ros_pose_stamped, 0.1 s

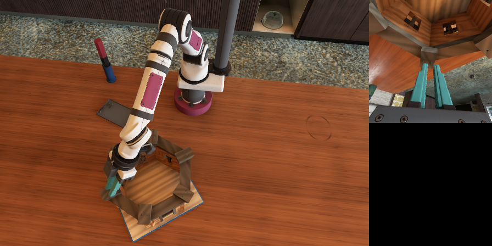R 504 -191 207, 31 -37 -88, 76 65 -1, 12. Camera 707 46 936, -53 -6 -85, -12 99 0
pose: {position: {x: 0.5043, y: -0.1907, z: 0.2071}, orientation: {x: 0.407, y: 0.879, z: -0.107, w: 0.224}}
gripper: {position: 0.0120}

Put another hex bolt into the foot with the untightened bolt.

pose: {position: {x: 0.4829, y: -0.2078, z: 0.2217}, orientation: {x: 0.398, y: 0.896, z: -0.091, w: 0.176}}
